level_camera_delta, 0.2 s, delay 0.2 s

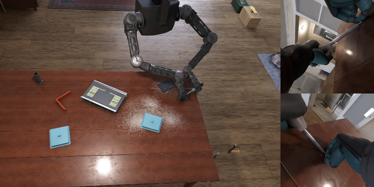R 466 1424 1024, 1 100 0, 42 0 -91, 0, tips 17 41 106, 19 50 107, 7 45 62, -10 43 56. L 624 1394 1073, 57 73 -37, -8 50 86, 0, tips 36 -63 103, 20 -35 70, 6 -33 70, -9 -31 65. Base. Camera 1419, 6 80 59, 100 -8 0

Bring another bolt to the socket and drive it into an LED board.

R499502500500500500500t503520486i504482485m500500500r500500500 L497500499500500500500t499499499i502491486m500487489r499488487
